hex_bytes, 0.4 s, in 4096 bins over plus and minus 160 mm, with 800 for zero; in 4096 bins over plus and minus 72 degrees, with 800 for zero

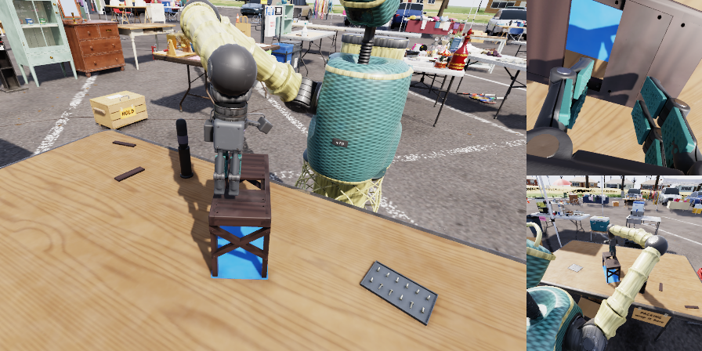R -61 340 528, -5 100 1, 1 2 -100, 56. Base. Camera 564, 3 53 85, 100 -5 0

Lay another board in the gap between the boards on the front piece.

44758180F7FC80875A9C0800800800
